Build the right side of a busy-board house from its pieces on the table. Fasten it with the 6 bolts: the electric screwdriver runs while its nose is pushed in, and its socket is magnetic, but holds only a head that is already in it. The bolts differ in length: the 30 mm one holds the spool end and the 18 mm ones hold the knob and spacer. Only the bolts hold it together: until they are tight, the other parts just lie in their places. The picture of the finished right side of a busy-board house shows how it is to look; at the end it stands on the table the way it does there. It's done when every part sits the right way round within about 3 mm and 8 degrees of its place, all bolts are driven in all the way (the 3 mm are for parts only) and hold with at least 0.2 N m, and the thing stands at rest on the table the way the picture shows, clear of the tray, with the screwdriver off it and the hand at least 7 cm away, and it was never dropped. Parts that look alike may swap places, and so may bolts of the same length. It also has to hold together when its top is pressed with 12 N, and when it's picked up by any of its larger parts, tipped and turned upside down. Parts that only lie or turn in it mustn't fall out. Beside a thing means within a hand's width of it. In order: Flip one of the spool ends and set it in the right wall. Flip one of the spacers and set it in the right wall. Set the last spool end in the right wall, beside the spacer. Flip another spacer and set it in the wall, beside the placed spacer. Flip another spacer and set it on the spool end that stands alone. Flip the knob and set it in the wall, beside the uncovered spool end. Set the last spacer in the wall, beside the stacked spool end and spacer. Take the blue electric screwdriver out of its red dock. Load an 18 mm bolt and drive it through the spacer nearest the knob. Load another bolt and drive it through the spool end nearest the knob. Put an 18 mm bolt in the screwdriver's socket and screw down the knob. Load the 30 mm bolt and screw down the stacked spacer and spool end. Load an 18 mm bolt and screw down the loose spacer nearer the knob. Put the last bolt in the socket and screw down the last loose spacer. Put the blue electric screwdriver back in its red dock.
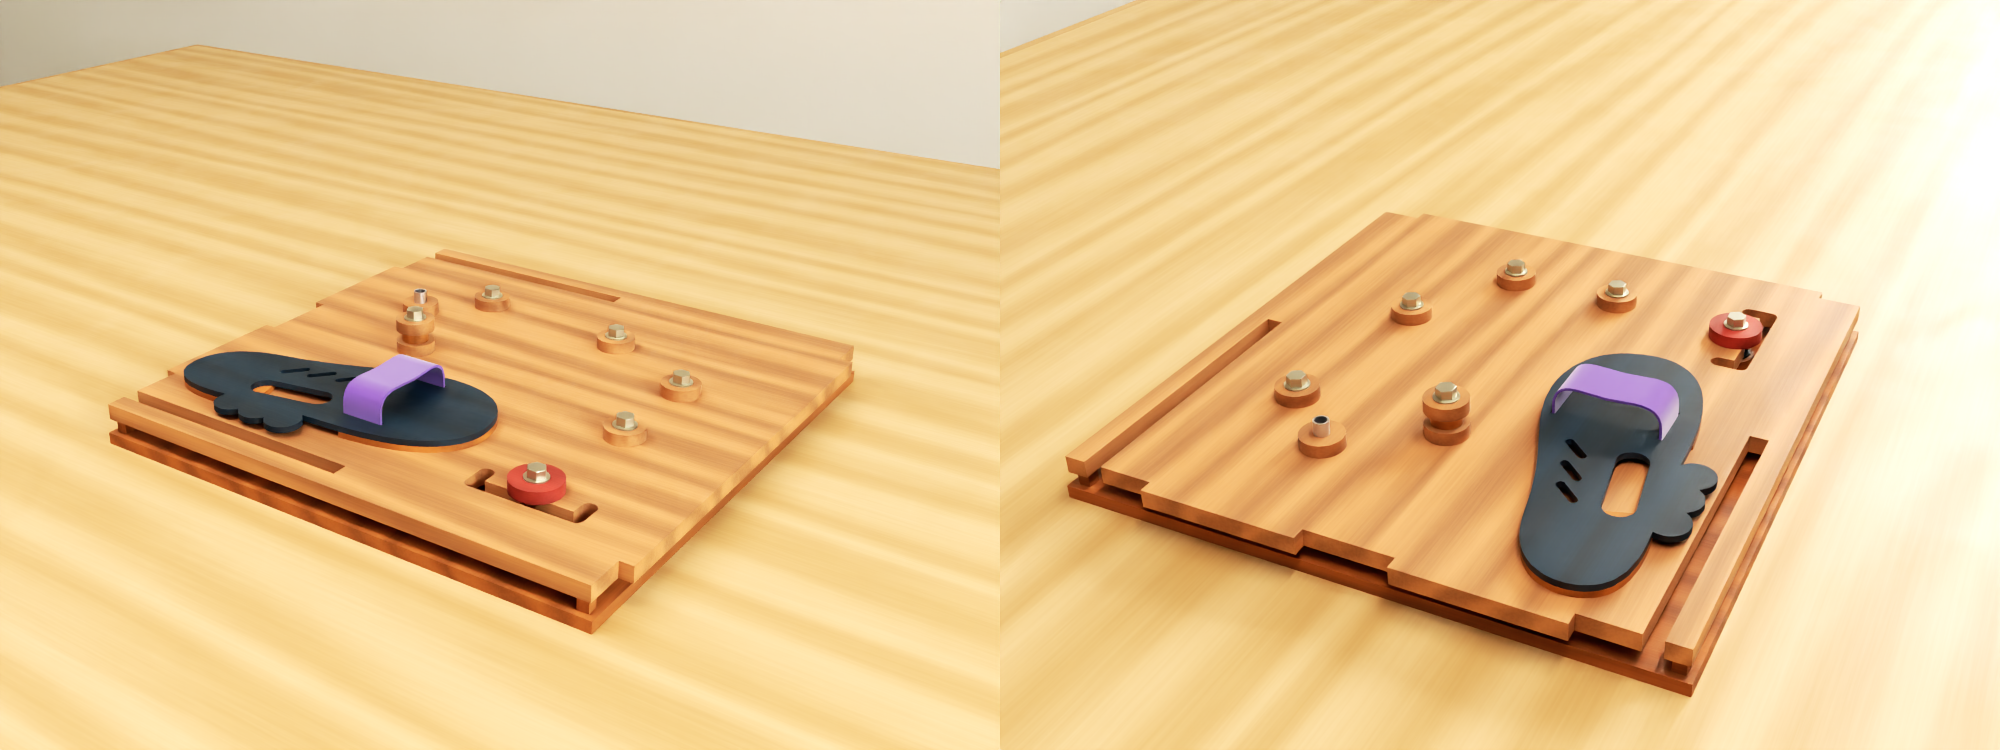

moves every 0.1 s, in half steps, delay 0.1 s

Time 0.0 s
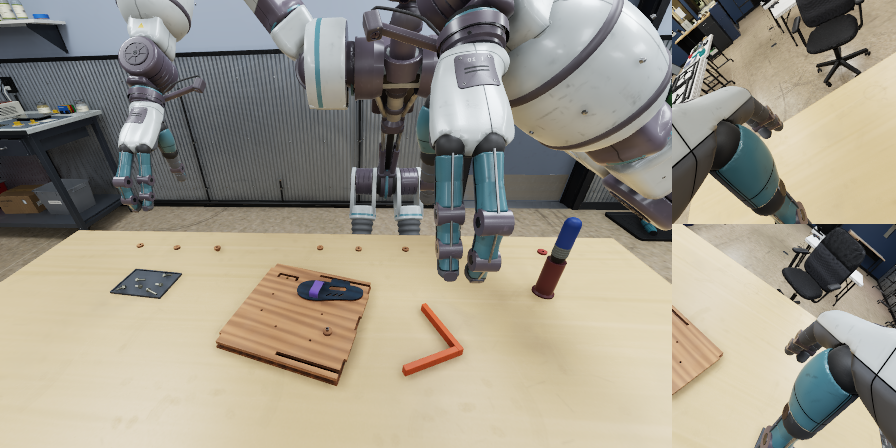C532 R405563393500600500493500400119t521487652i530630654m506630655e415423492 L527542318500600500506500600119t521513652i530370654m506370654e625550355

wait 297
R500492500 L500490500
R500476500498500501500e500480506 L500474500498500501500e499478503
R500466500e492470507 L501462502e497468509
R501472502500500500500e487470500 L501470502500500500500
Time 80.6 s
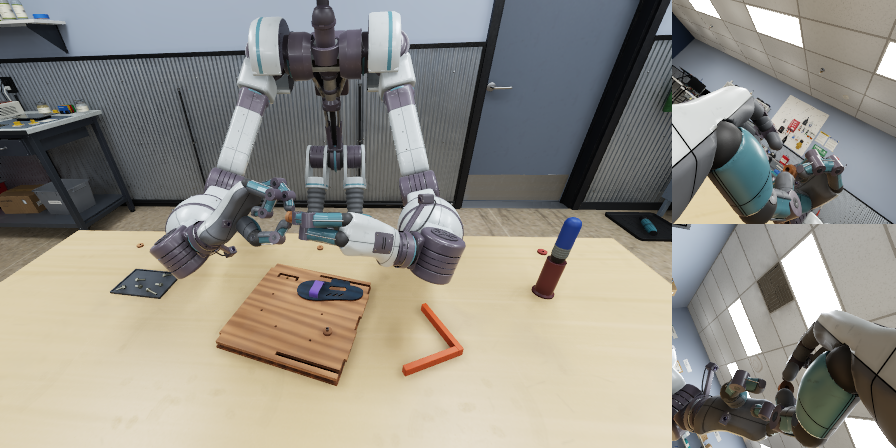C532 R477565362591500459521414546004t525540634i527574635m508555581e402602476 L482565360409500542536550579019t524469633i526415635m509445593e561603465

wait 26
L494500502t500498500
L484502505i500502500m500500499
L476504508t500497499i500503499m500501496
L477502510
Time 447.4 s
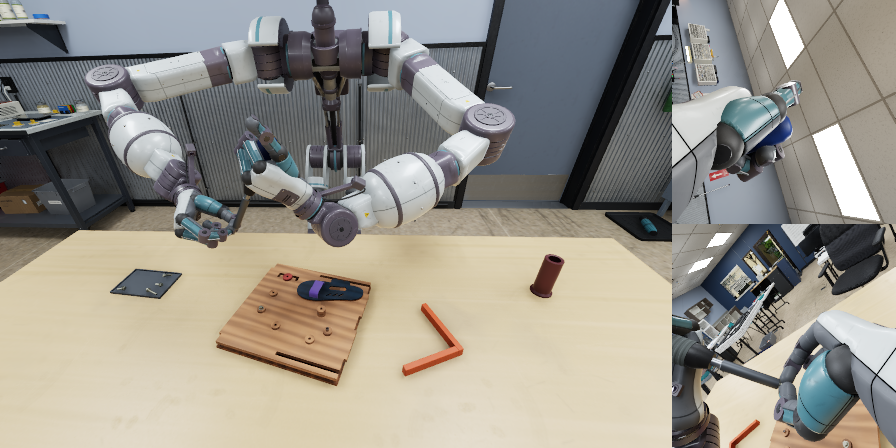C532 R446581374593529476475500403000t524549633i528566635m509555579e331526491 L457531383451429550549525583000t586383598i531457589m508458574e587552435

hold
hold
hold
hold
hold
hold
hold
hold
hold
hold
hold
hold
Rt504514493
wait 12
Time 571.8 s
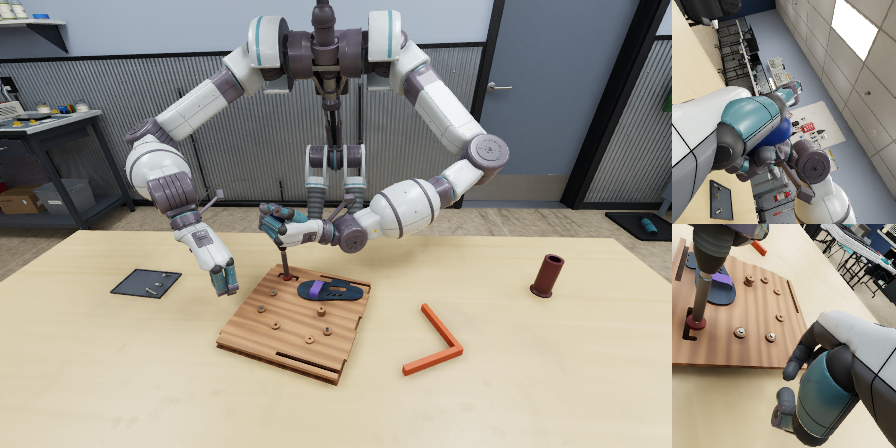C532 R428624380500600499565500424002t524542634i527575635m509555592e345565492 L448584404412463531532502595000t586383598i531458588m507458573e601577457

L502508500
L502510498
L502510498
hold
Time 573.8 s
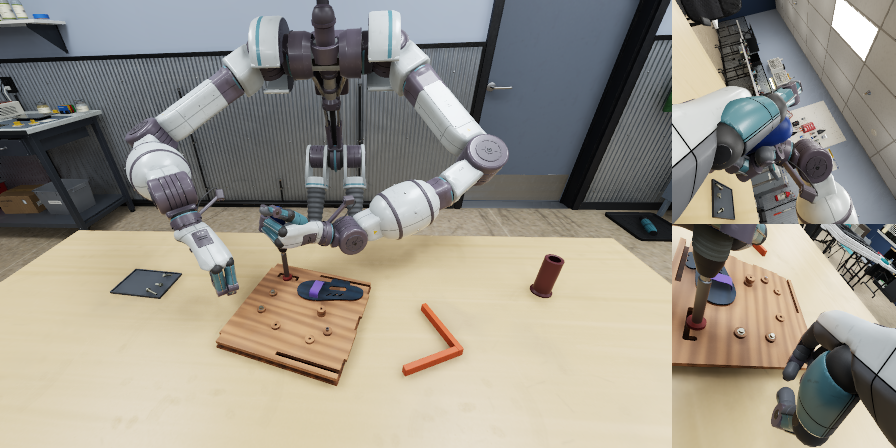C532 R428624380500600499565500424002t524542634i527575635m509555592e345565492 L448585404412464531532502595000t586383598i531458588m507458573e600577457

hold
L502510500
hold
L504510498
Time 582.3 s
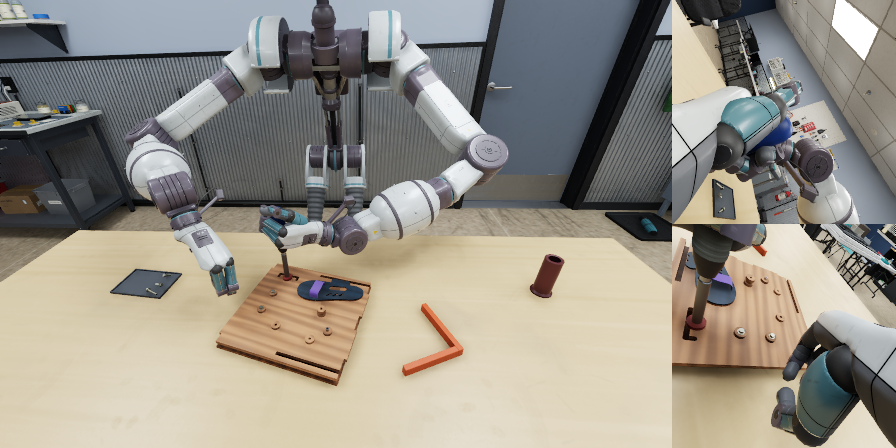C532 R428624380500600499565500424002t524542634i527575635m509555592e345565492 L448585404412464531533502595000t586383598i531458589m507458573e600577457

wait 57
R500488498
R500472498500498500500 L502508498
R492470499500488500500 L502486498
R484482501500478500500e490476495 L502456498
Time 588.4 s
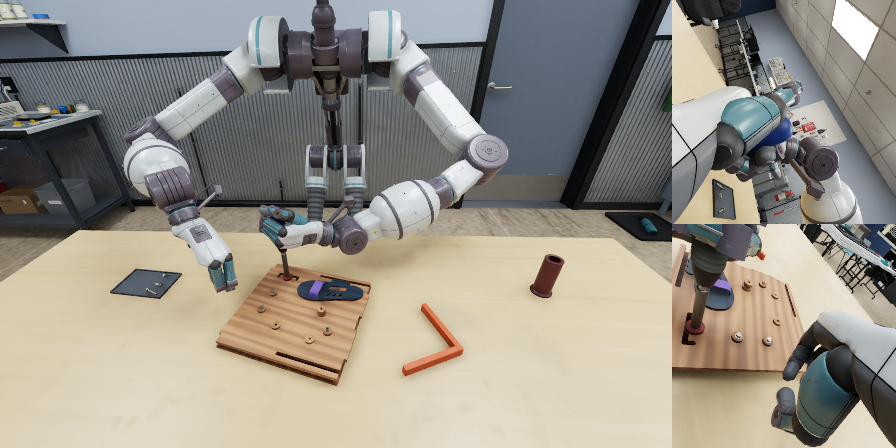C532 R428620380500600499568500427002t524542634i527575635m509555592e344563491 L448584404412464531533501595000t586383598i531458589m507458573e601577457

R478490504500470500500 L502436498i501500492
R474496506500466500500 L498428500
R474500508502466500500 L498442504e512484497
R472500506502466500500 L500454502
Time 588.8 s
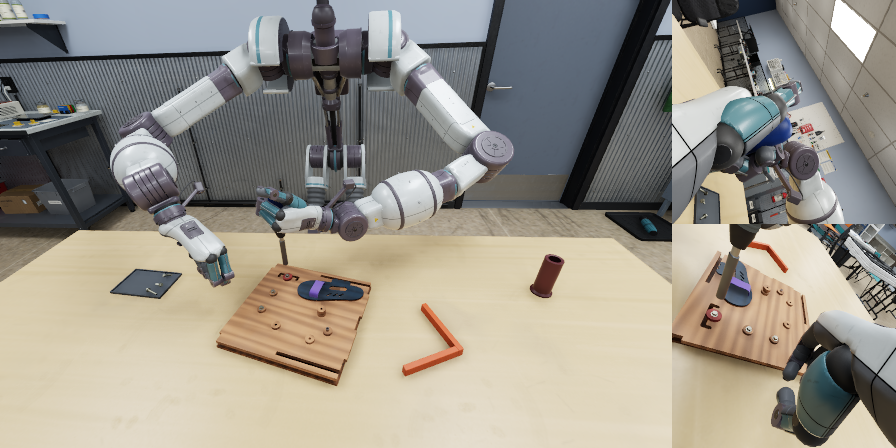C532 R422619381499600499584500445002t524542634i527575635m509555592e343559490 L448571404412463531533501595000t586383598i531458588m507459573e604574457

R474500504500464500500 L505452490498502506500
R476502506502464500500 L509444479499506514500
R476502506502466500500 L510438469498512522500
R476502506502466500500 L511436463498514526500
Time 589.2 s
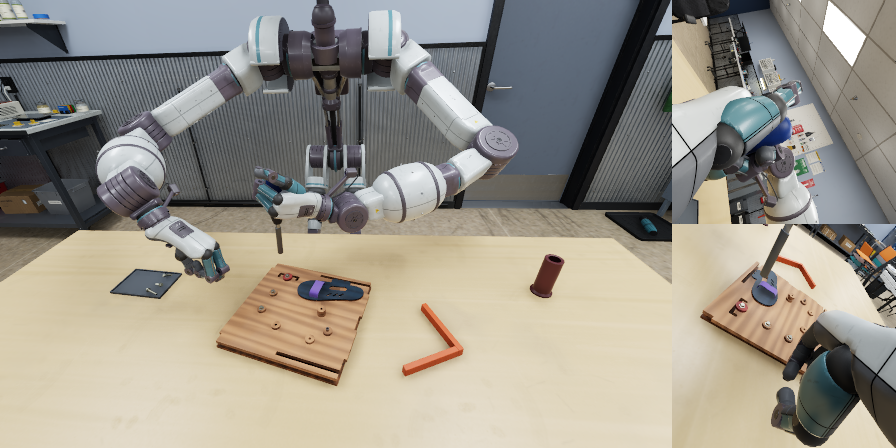C532 R417618383500600499595500470002t524542634i527575635m509555592e344559488 L450559400418454535536505593000t586383598i531458588m507459573e602568453

R474502506502466500500 L513438459498514528500
R474502506502464500500 L515438457498514528500e465474460
R476500506500464502500 L513438457498514528500
R476500504500466502500 L513436457498514528500
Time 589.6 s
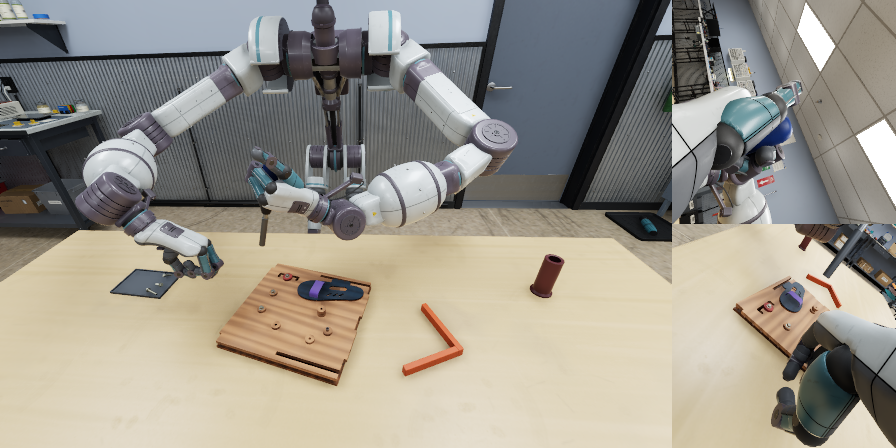C532 R412619384501600499600499496002t524542634i527575635m509555592e346559485 L453544391434439543544515589000t586383598i531458588m507459573e595563444

R474500504502466502500 L513442461498514526500
R472500506502466502500e512488475 L514448465500512524500
R474498506502466502500 L510460471499508518500
R476500506502466502500 L507472481499506512500
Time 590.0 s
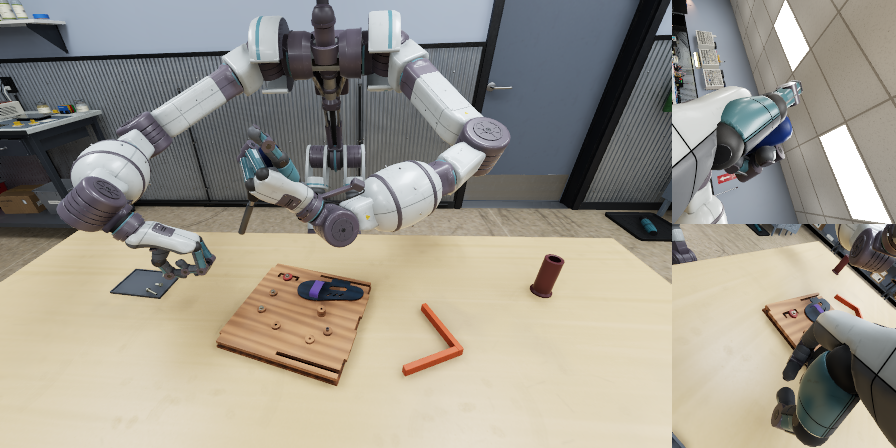C532 R406618385501600499598500522002t524542634i527575635m509555592e348557480 L457533384449429549548524584000t586383598i531458588m507459572e587561439

R478500506500464502500 L503484490501504508500
R476500506500464502500
R474500506502466502500
R474500506502466502500
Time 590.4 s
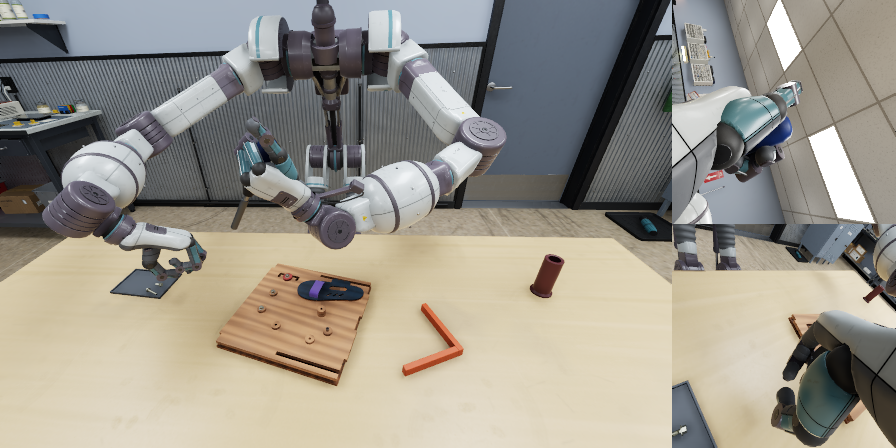C532 R401618386501600499588499547002t524542634i527575635m509555592e351556476 L457531382453427550549526584000t586383598i531458588m507459572e586561438

R474500504500466502500
R474502504500464502500
R476500504502464504500e510484477
R478500504502466504500
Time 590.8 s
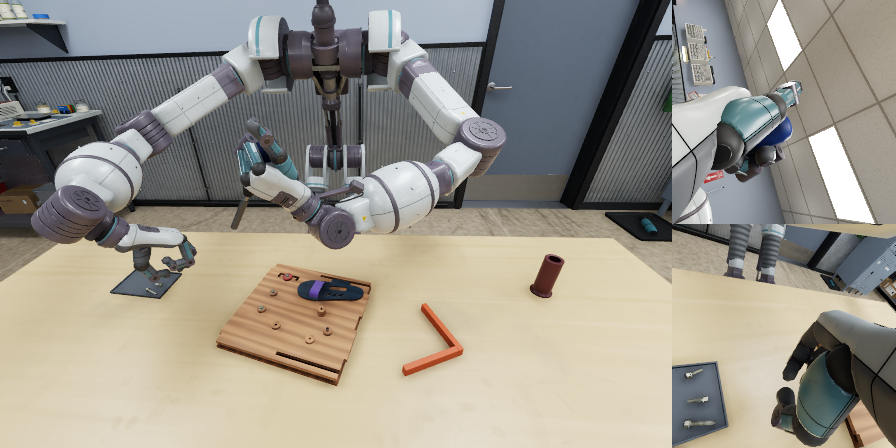C532 R395618387501600499572499569002t524542634i527575635m509555592e353554472 L457531382453427550549525584000t586383598i531458588m507459572e586561438

R476500506500466502500
R474502506500466502500e505480486 L500498502498500500500
R472502506500466502500e501468484
R474498506500464502500e499462484
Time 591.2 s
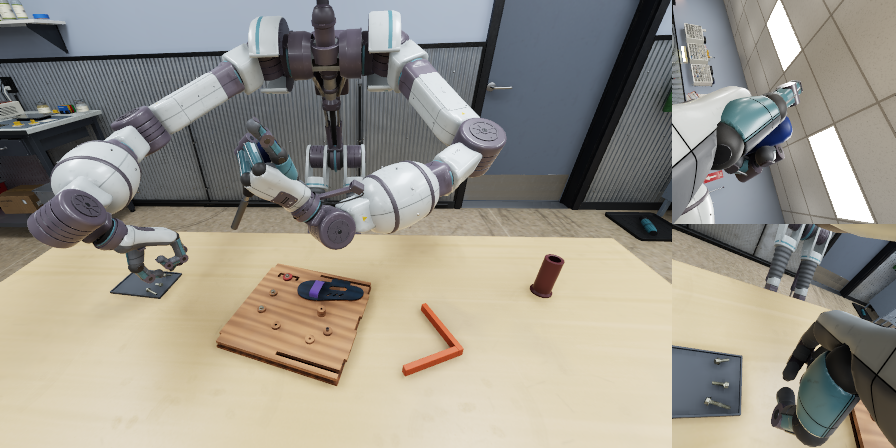C532 R390618388501600500552500585002t524542634i527575635m509555592e354550468 L457531382453427550549526584000t586383598i531458588m507459572e586561438

R474500506500464502500e497464484
R476498506500466502500e497464486 L500498500
R476498506500466502500e497464486
R476498504500466502500e497462486
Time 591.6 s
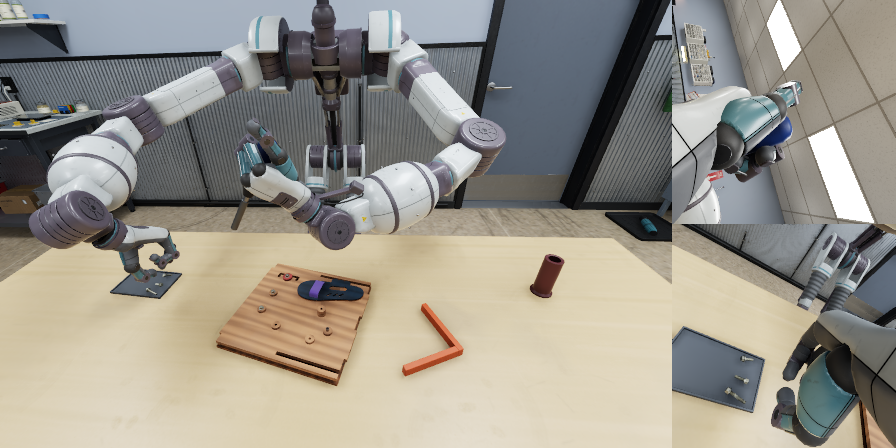C532 R384618389501600500528500596002t524542634i527575635m509555592e353542466 L457531382453427550549526584000t586383598i531458588m507459572e585561438

R474502504500464502500e499466488
R476504504500466500500e497466490
R482526503500474500500e503476490
R486558505500482502500
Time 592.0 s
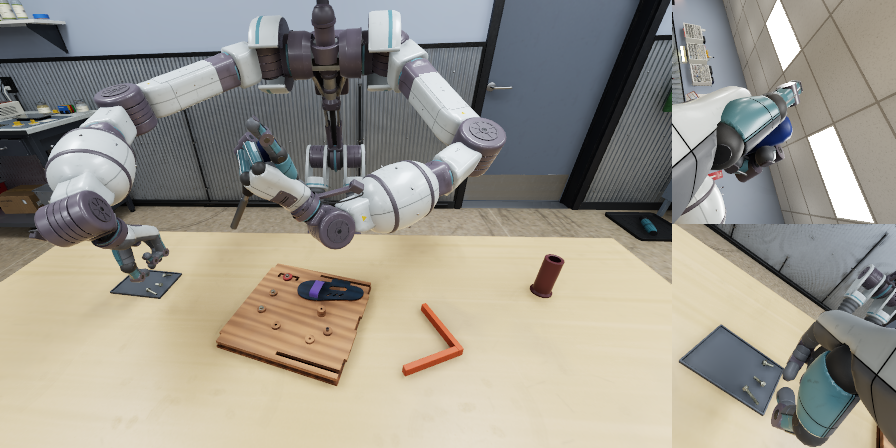C532 R379621390501600500504500600002t524542634i527575635m509555592e353535464 L457531382453427550549526584000t586383598i531458588m507459572e585561438

R492558501
R498546498
R500524498
hold
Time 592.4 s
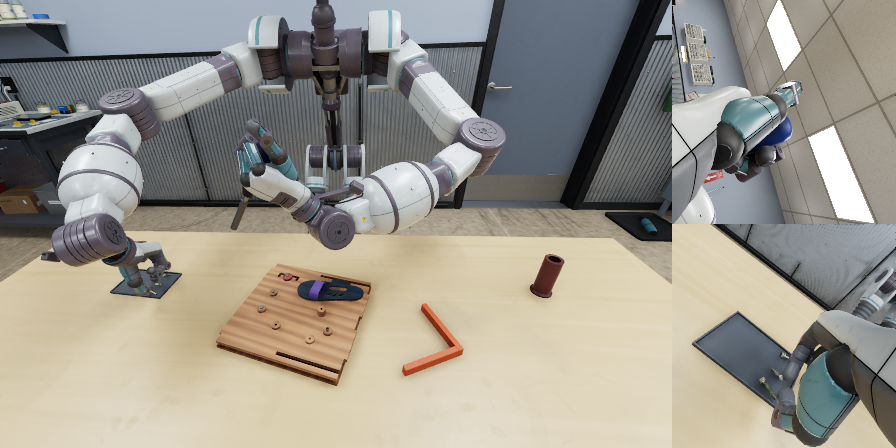C532 R378631390500600500500500600002t524542634i527575635m509555592e356539462 L457531382453427550549526584000t586383598i531458588m507458572e585561438

hold
hold
hold
hold
hold
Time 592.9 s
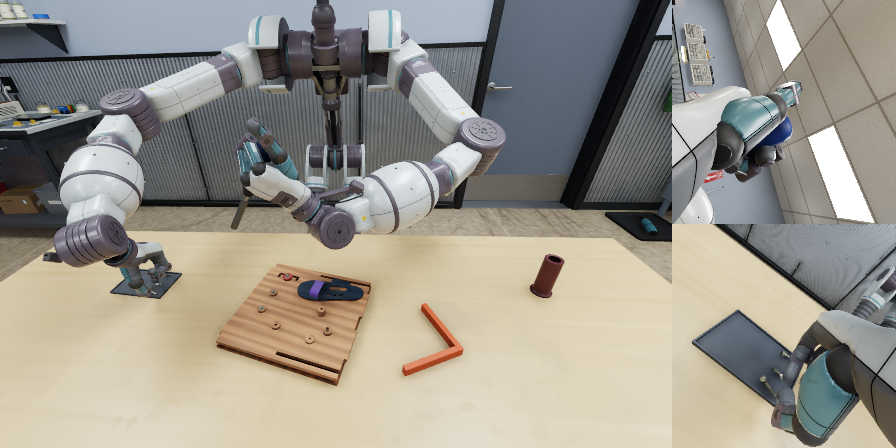C532 R378631390500600500500500600002t524542634i527575635m509555592e355539462 L457531382453427550549526584000t586383598i531458588m507458572e585561438

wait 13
R498500500
R496502500500498500500
R492504501
R490506501
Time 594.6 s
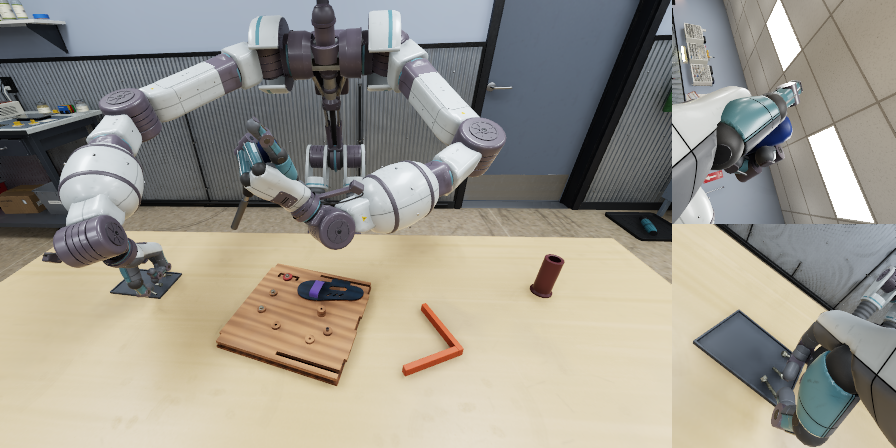C532 R378631390500600500499500600002t524542634i527575635m509555592e355539463 L457531382453427550549526584000t586383598i531458588m507458572e585561438

R490506501e500494498
R490504501
R490504501
R492506503
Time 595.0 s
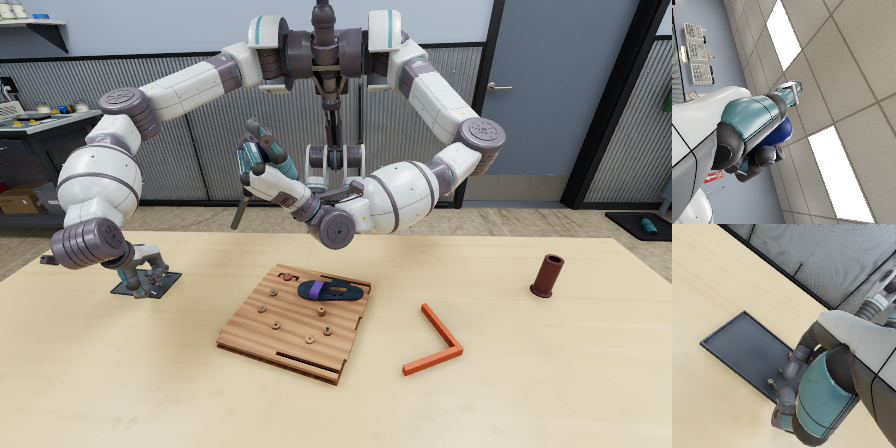C532 R375632390500600500499500600002t524542634i527575635m509555592e355539463 L457531382453427550549526584000t586383598i531458588m507458572e585561439

R496508502
R500508500
R500510500
R500508500
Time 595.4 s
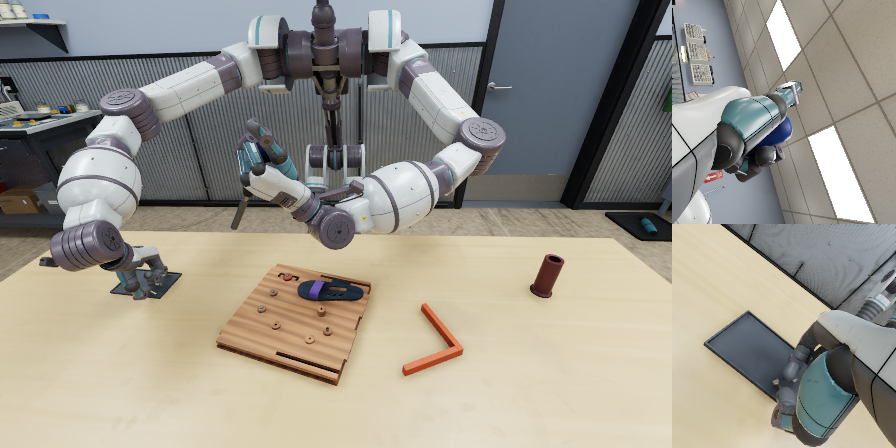C532 R375634391500600500499500600002t524542634i527575635m509555592e356540463 L457531382453427550549526584000t586383598i531458588m507458572e585561439

R500506502
R500504500
R500502500
hold
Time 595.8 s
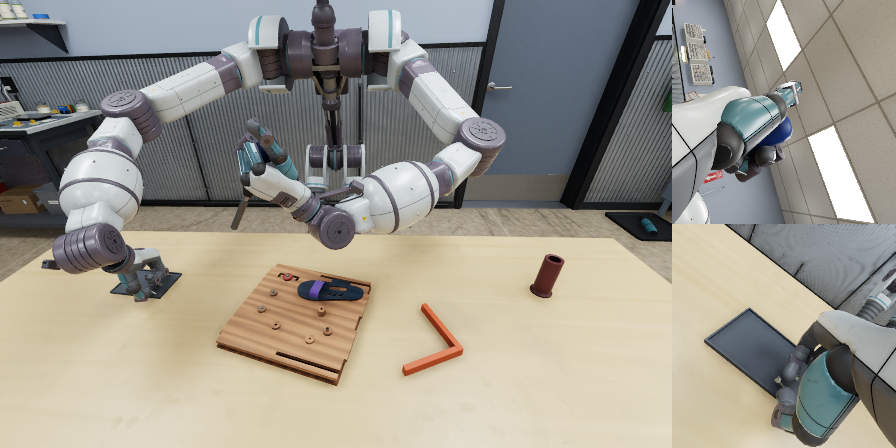C532 R374636391500600500499500600002t524542634i527575635m509555592e356540462 L457531382453427550549526584000t586383598i531458588m507458572e585561439

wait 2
Rt500503499i500498500
Rt500506499i500495500
Rt500505500
Rt500504500i500495500
